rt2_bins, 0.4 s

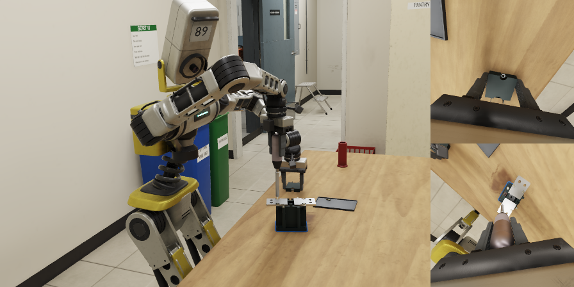R 342 75 256, 0 0 -100, 87 -49 0, 35. L 306 386 21, -1 11 -99, -100 -7 1, 59. Base. Camera 789 -1313 667, -42 87 -25, 90 42 -6

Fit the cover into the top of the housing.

0 128 128 124 128 128 128 205 128 128 128 128 128 128 147 128 128 128
